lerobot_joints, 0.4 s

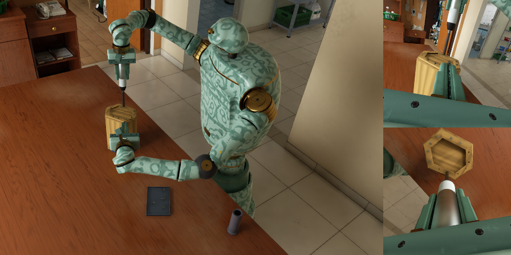R joints 127 39 -98 94 -109 121 -67, 499 -199 357, 0 0 -100, 99 -17 0, 31. L joints 67 20 -53 60 -66 90 -113, 553 3 248, -26 -97 0, -97 26 0, 2. Torso joints 281. Base. Camera 835 1080 1133, -38 -69 -62, -90 42 9
{"right_j1.pos": 127.4, "right_j2.pos": 39.0, "right_j3.pos": -98.5, "right_j4.pos": 93.8, "right_j5.pos": -109.5, "right_j6.pos": 120.8, "right_j7.pos": -66.8, "right_grip.pos": 28, "left_j1.pos": 67.0, "left_j2.pos": 19.7, "left_j3.pos": -53.4, "left_j4.pos": 60.3, "left_j5.pos": -65.7, "left_j6.pos": 90.3, "left_j7.pos": -113.4, "left_grip.pos": 2, "t1.pos": 280.6, "forward.pos": 0.0, "left.pos": 0.0, "turn_left.pos": 0.0}

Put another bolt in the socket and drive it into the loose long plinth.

{"right_j1.pos": 126.7, "right_j2.pos": 39.2, "right_j3.pos": -98.4, "right_j4.pos": 94.2, "right_j5.pos": -109.6, "right_j6.pos": 120.1, "right_j7.pos": -66.3, "right_grip.pos": 0, "left_j1.pos": 67.1, "left_j2.pos": 19.6, "left_j3.pos": -53.5, "left_j4.pos": 60.1, "left_j5.pos": -65.7, "left_j6.pos": 90.4, "left_j7.pos": -113.5, "left_grip.pos": 4, "t1.pos": 280.3, "forward.pos": 0.0, "left.pos": 0.0, "turn_left.pos": 0.0}
